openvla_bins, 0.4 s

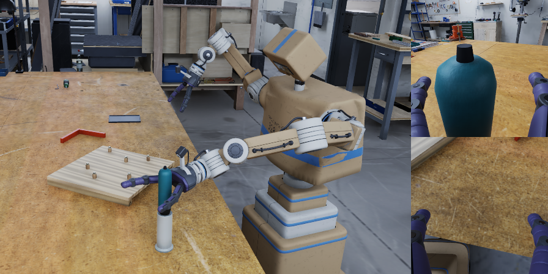R -121 -136 1812, -53 84 9, -40 -34 85, 126, tips 0 -75 146, 0 74 147. L -148 141 1060, -73 28 -62, -68 -30 67, 126, tips 0 74 146, 0 -74 147. Base. Camera 1440, 5 -93 -35

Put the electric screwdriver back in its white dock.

128 128 128 128 128 128 255 128 128 128 128 128 128 157 116 153 128 128 128 255 128 128 128 128 128 128 128 128 128
